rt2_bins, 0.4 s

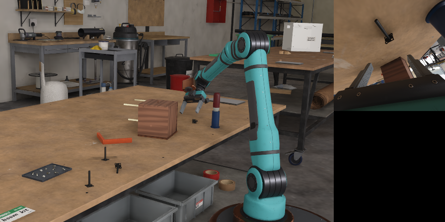R 592 -258 68, -7 73 -68, -98 8 19, 90. Base. Camera -500 1740 555, 51 -83 -21, -85 -53 3

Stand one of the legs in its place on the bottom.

0 126 115 115 140 102 150 47 128 128 128
